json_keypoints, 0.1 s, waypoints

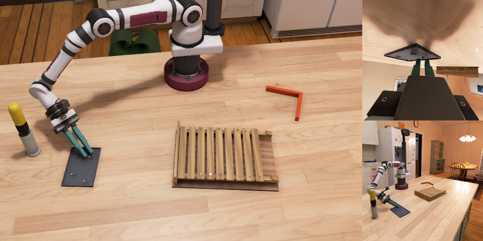R 341 -366 25, 65 50 -57, -61 79 0, 11. Camera 1131 -171 995, -67 9 -74, 13 99 0
{"arm": {"points": [263.5, -426.2, 93.3, 350.9, -378.5, 24.6, 331.9, -353.9, 24.6]}}

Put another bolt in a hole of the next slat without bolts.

{"arm": {"points": [266.0, -422.4, 87.4, 353.4, -374.7, 18.6, 334.4, -350.2, 18.6]}}
